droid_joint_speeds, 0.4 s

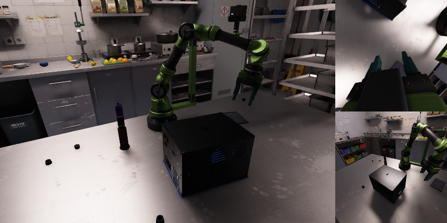R joints -52 23 -16 85 -28 100 63, 316 259 208, -10 -16 -98, -83 -54 17, 60. Camera 886 -369 524, -83 38 -42, 43 90 -3

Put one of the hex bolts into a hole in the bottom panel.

[-0.01, 0.00, 0.47, 0.04, -0.06, -0.19, -0.58, 0.37]
